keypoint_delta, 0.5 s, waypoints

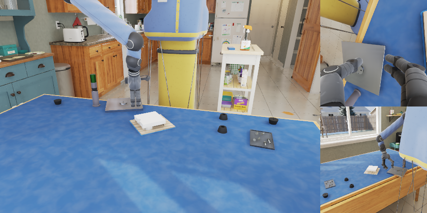R -145 453 1226, -5 93 37, 15 38 -91, 60, tips 0 -42 176, 15 41 178, -15 40 178. Base. Camera 522, 0 38 93, 100 0 0

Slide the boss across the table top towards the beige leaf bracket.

R497531503500499504501502495t500500500i500500500m500500500
